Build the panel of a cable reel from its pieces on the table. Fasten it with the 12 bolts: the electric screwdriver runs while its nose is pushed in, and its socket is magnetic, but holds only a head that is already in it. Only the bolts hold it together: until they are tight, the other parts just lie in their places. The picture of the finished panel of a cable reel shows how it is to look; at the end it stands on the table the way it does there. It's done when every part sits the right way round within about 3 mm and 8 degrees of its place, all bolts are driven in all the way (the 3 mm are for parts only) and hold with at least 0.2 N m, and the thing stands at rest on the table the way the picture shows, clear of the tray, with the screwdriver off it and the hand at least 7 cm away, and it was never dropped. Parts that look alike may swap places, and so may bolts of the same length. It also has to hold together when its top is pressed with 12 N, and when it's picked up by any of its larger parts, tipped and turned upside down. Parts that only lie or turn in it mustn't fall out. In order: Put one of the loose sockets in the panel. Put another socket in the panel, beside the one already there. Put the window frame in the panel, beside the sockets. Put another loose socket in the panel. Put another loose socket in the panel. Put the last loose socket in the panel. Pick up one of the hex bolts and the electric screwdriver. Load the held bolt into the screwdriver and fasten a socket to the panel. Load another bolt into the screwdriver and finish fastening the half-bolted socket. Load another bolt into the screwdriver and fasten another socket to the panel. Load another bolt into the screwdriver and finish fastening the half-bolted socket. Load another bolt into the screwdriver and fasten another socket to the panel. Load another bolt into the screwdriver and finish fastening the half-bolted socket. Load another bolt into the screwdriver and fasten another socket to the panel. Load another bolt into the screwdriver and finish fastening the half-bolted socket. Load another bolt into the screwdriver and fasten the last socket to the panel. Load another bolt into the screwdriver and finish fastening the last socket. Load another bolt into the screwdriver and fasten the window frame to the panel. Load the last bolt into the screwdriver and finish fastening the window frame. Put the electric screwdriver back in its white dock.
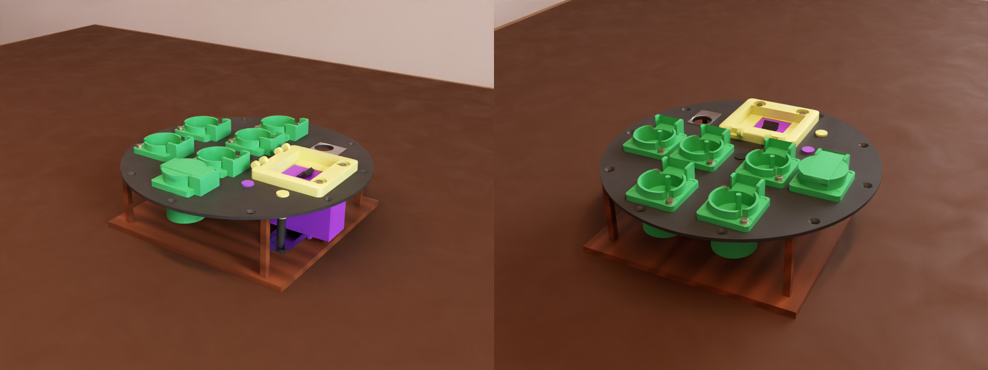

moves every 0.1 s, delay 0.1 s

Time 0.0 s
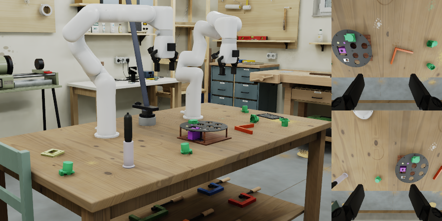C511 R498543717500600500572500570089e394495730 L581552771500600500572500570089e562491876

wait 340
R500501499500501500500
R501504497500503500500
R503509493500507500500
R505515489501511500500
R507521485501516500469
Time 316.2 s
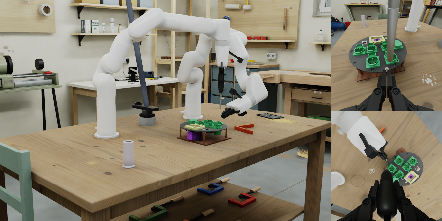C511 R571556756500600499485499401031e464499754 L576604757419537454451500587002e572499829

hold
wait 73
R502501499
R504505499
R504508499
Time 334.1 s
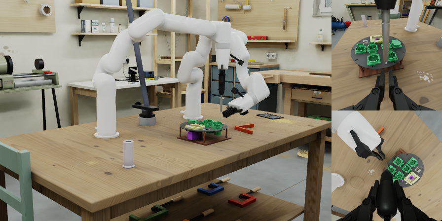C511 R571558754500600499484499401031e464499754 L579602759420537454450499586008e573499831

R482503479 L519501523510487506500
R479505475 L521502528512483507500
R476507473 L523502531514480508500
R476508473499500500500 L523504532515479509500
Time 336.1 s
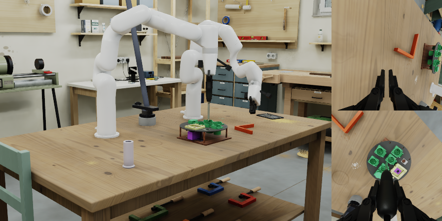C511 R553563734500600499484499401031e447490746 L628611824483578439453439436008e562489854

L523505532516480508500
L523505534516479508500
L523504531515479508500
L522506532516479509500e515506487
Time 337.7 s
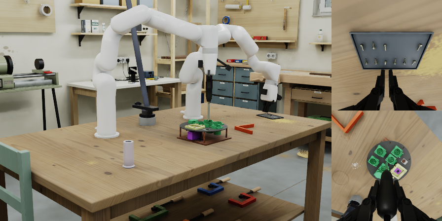C511 R553563734500600499484499401031e447490746 L657617867482598490548500412008e583501842

hold
hold
hold
hold
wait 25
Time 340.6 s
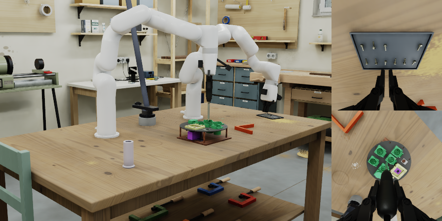C511 R553563734500600499484499401031e447490746 L657617867482598490548500412008e583501842

hold
hold
hold
hold
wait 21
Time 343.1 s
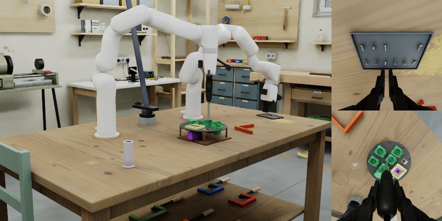C511 R553563734500600499484499401031e447490746 L657617867482598490548500412008e583501842

hold
hold
hold
hold
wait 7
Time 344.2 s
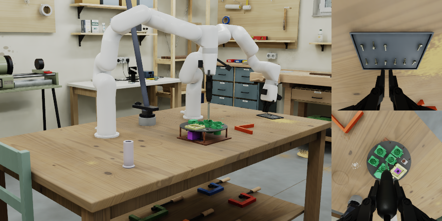C511 R553563734500600499484499401031e447490746 L657617867482598490548500412008e583501842

hold
hold
hold
hold
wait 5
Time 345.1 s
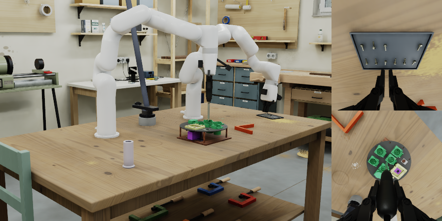C511 R553563734500600499484499401031e447490746 L657617867482598490548500412008e583501842

hold
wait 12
R500500500 L500501500
R502503500 L499503501500503501500
R504507500 L498505501499506503500
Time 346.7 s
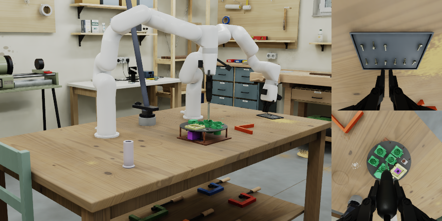C511 R553564734500600499484499401031e447490746 L657617867482598490548500412008e583501842

R504509500 L498508501498509504500
R503507499 L498510501498511504500
R501505499 L498511501499509503500
R500503500 L499508500499504501500
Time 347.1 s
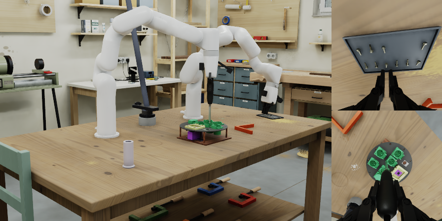C511 R555567734500600499484499401031e449491746 L656620867475596490536500407008e587504841

R501501500 L500506501
R501501500 L500505500
hold
hold
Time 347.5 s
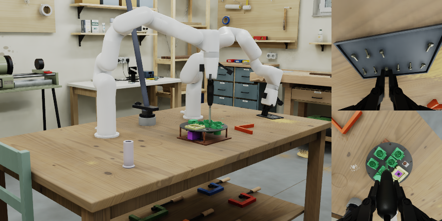C511 R555568734500600499484499401031e450491747 L656623867474596490533500406008e589505841

R500499500
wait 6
L499501500500501500495
R500500500
hold
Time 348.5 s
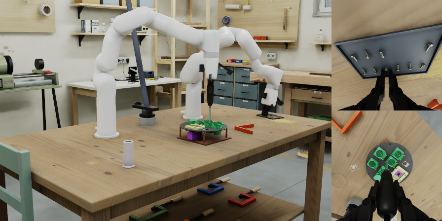C511 R555568734500600498484499401031e450491746 L656623867474596491532500405006e589505841

R500501500
R500502499
R500503499
R500502500
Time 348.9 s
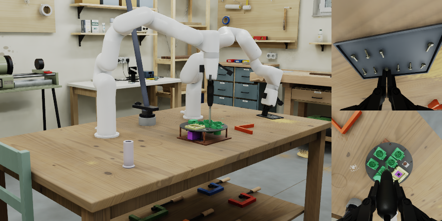C511 R555569733500600499484499401031e450491747 L656623867474596491532500405002e589505841

R500502500 L500500500
R499503501
R499504500 L500497500
R499505500 L500493499
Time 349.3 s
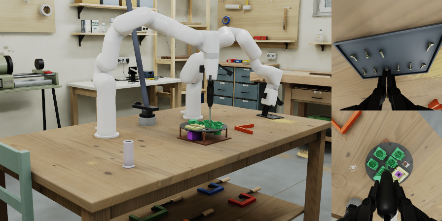C511 R555570734500600499484499401031e450491747 L656623867474596491532500405002e589505841

L497489495498502499500
R499505500 L494489490496505498500
L489490484494509496500
R499505500 L485491478491512494500
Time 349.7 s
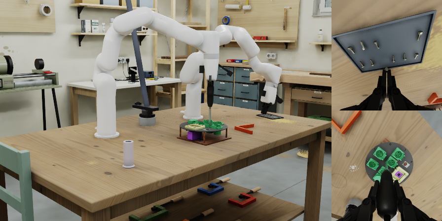C511 R555570734500600499484499401031e450491747 L654619864476596488527495404002e585502842

L480493472489516493500
R499505500 L477496469487518492500
R500505500 L475496465486519492500
L477494468486518492500
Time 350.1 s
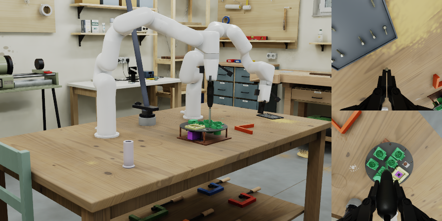C511 R555570733500600499484499401031e450491747 L645616852482595477502477403002e574495847

L477494465486518491500
R499505500 L475496465486518491500
L475497465486519492500
R499505500 L476496465486519492500
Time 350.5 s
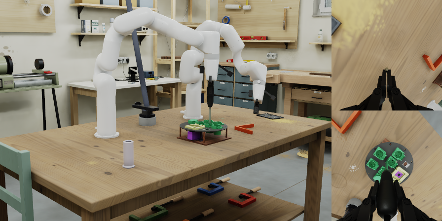C511 R555570734500600499484499401031e450491747 L635614837485591462472459413002e564490853

R499505500 L475496465486519492500
L475496466486519491500
L474495466486519492500
R499506500 L475494467486518492500
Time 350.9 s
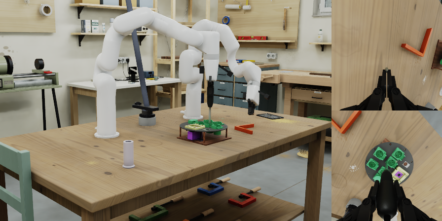C511 R555570733500600499484499401031e450491747 L624613822484584448444449435002e558488856

L475494467486518492500
L474496467486518492500
R499506501 L474495465485519491500
L474495467486519492500
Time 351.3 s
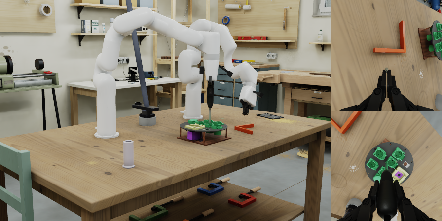C511 R555571733500600499484499401031e450491747 L613610807477574437423447465002e555488856

L476495466486519492500
L476497466486519492500
R499506500 L476497467486518492500
R499506500 L477496468486518491500
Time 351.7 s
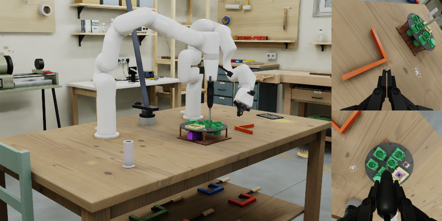C511 R555571734500600499484499401031e450491747 L602608793467564431411454499002e556488854

L476497467486519491500
R500506500 L477497467486519492500
L475497466486519492500
L474496466486519492500
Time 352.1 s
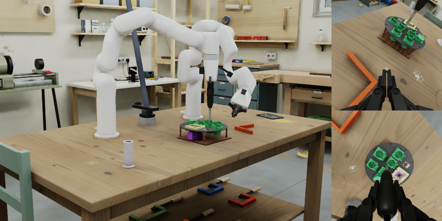C511 R555571734500600499484499401031e450491747 L592607778454554429411468533002e559489848

L475495466486519492500
R499506500 L476495468486518492500
L478495472488516493500
L481496478490513494500
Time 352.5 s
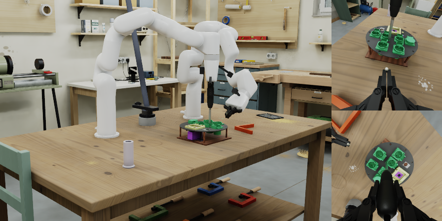C511 R555571733500600499484499401031e451491747 L581605764441546433422489561002e562491841

L486497484493509495500
R499506500 L491499490496506497500
L496499494497503498500
L498500499499501500500
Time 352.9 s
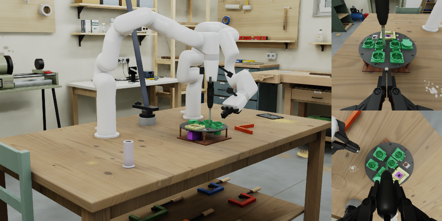C511 R555571733500600499484499401031e450491747 L575604758436544437430499571002e563493837

hold
L501500500
hold
hold
